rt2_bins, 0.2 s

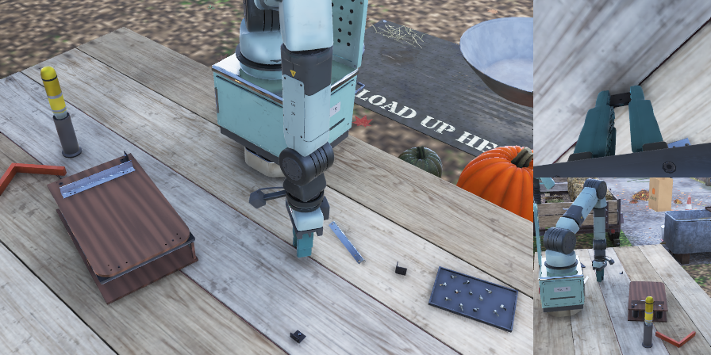R 229 248 30, 0 0 -100, -59 -81 0, 19. Camera 835 708 871, -56 -51 -66, -67 75 -1

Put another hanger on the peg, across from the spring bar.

0 132 123 153 128 128 85 255
